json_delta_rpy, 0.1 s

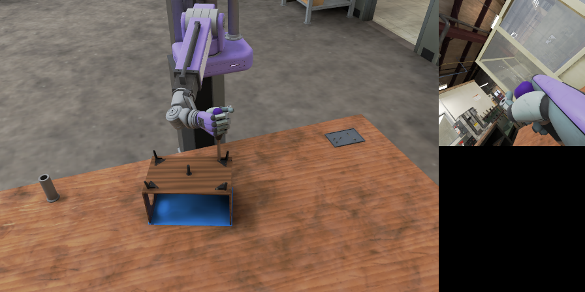R 655 -52 359, 19 97 11, 94 -21 27, 0, tips 36 65 102, 19 32 73, 6 29 74, -8 26 69, -20 27 69. Base. Camera 1567 -364 1031, -74 20 -64, 29 96 -3

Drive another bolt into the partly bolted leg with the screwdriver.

{"arm": {"position": {"x": 0.0, "y": 0.7, "z": -1.2}}}
